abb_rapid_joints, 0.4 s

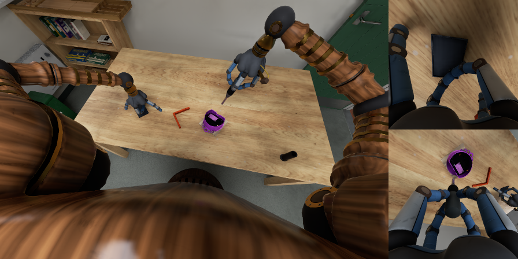R joints 44 77 -78 113 87 -95 -6, 625 -106 323, 0 21 -98, 28 94 20, 30, tips 0 -25 178, 24 -1 177, 0 24 178, -25 0 178. L joints 68 91 -129 102 81 -52 -135, 563 484 21, 0 0 -100, 99 13 0, 0, tips 0 8 162, 128 0 170, 0 -8 162, -128 0 170. Torso joints 368. Base. Camera 98 13 830, 42 8 -90, 18 -98 0
T_ROB_R: MoveAbsJ [43.9,77.1,-77.8,113.3,86.7,-94.9,-5.8], vmax, fine, tool0;
T_ROB_R: g_MoveTo 30.1;
T_ROB_R: Set_thumb [0.0,-25.5,177.5];
T_ROB_R: Set_index [24.4,-0.6,177.3];
T_ROB_R: Set_middle [0.2,24.2,177.7];
T_ROB_R: Set_ring [-25.3,-0.3,177.8];
T_ROB_L: MoveAbsJ [68.1,90.6,-128.6,102.4,80.8,-52.2,-135.4], vmax, fine, tool0;
T_ROB_L: g_MoveTo 0.0;
T_ROB_L: Set_thumb [0.0,8.2,162.5];
T_ROB_L: Set_index [128.3,0.1,170.3];
T_ROB_L: Set_middle [0.3,-8.0,162.4];
T_ROB_L: Set_ring [-128.4,0.0,170.2];
Set_torso [367.5];
Set_base [0.0,0.0,0.0];

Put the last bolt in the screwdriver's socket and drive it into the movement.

T_ROB_R: MoveAbsJ [44.0,77.0,-77.9,113.3,86.6,-94.8,-5.8], vmax, fine, tool0;
T_ROB_R: g_MoveTo 15.2;
T_ROB_R: Set_thumb [1.0,-5.5,165.6];
T_ROB_R: Set_index [-2.6,-1.8,160.9];
T_ROB_R: Set_middle [-0.9,-2.9,161.6];
T_ROB_R: Set_ring [3.7,-1.4,159.9];
T_ROB_L: MoveAbsJ [68.1,91.7,-128.3,103.1,81.8,-52.2,-135.4], vmax, fine, tool0;
T_ROB_L: Set_thumb [0.0,7.1,161.5];
T_ROB_L: Set_index [134.2,0.1,166.6];
T_ROB_L: Set_middle [0.3,-5.9,160.5];
T_ROB_L: Set_ring [-134.4,0.0,166.6];
Set_torso [369.6];
Set_base [-0.1,0.1,0.0];
